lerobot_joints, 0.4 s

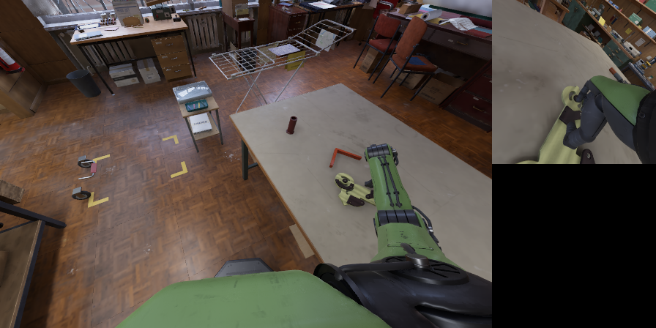R joints 24 42 57 -99 98, 399 -608 800, -7 1 -100, -54 -84 3, 30, tips 16 16 107, 16 78 108, 6 43 74, -10 40 66. Torso joints 702. Base. Head -5 54. Camera 123 -7 1448, 59 -5 -81, -9 -100 0
{"j1.pos": 23.5, "j2.pos": 41.6, "j3.pos": 57.5, "j4.pos": -98.5, "j5.pos": 98.0, "grip.pos": 31, "thumb_x.pos": 15.7, "thumb_y.pos": 16.1, "thumb_z.pos": 107.4, "index_x.pos": 16.3, "index_y.pos": 77.9, "index_z.pos": 107.7, "middle_x.pos": 6.1, "middle_y.pos": 43.3, "middle_z.pos": 74.3, "ring_x.pos": -9.9, "ring_y.pos": 40.5, "ring_z.pos": 65.9, "t1.pos": 702.4, "forward.pos": 0.0, "left.pos": 0.0, "turn_left.pos": 0.0, "pan.pos": -4.9, "tilt.pos": 53.9}

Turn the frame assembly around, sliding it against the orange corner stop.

{"j1.pos": 22.4, "j2.pos": 41.1, "j3.pos": 57.4, "j4.pos": -100.4, "j5.pos": 105.8, "grip.pos": 31, "thumb_x.pos": 15.6, "thumb_y.pos": 15.2, "thumb_z.pos": 107.4, "index_x.pos": 16.3, "index_y.pos": 78.1, "index_z.pos": 107.7, "middle_x.pos": 6.1, "middle_y.pos": 43.2, "middle_z.pos": 73.6, "ring_x.pos": -10.0, "ring_y.pos": 40.7, "ring_z.pos": 65.8, "t1.pos": 702.4, "forward.pos": 0.0, "left.pos": 0.0, "turn_left.pos": 0.0, "pan.pos": -5.0, "tilt.pos": 53.9}
